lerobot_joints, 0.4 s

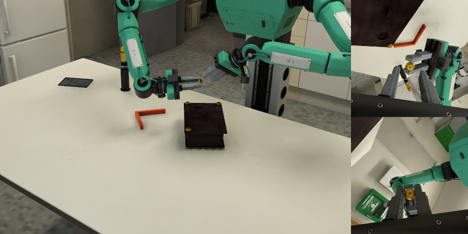R joints 78 26 -122 78 9 80 82, 472 -19 206, -65 76 8, -61 -58 54, 19. L joints 55 47 -74 125 73 -45 125, 464 27 239, 13 -76 -64, 77 -33 54, 34. Torso joints 712. Base. Camera 1791 862 860, -71 -53 -45, -60 80 1
{"right_j1.pos": 77.8, "right_j2.pos": 25.7, "right_j3.pos": -122.0, "right_j4.pos": 77.7, "right_j5.pos": 9.2, "right_j6.pos": 79.9, "right_j7.pos": 82.2, "right_grip.pos": 17, "left_j1.pos": 55.0, "left_j2.pos": 47.4, "left_j3.pos": -73.7, "left_j4.pos": 124.7, "left_j5.pos": 73.1, "left_j6.pos": -45.0, "left_j7.pos": 124.7, "left_grip.pos": 31, "t1.pos": 712.3, "forward.pos": 0.0, "left.pos": 0.0, "turn_left.pos": 0.0}

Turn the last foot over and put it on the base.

{"right_j1.pos": 77.8, "right_j2.pos": 25.1, "right_j3.pos": -121.6, "right_j4.pos": 77.8, "right_j5.pos": 9.4, "right_j6.pos": 79.0, "right_j7.pos": 82.4, "right_grip.pos": 0, "left_j1.pos": 55.1, "left_j2.pos": 47.4, "left_j3.pos": -73.7, "left_j4.pos": 124.8, "left_j5.pos": 73.0, "left_j6.pos": -45.1, "left_j7.pos": 124.8, "left_grip.pos": 31, "t1.pos": 712.2, "forward.pos": 0.0, "left.pos": 0.0, "turn_left.pos": 0.0}
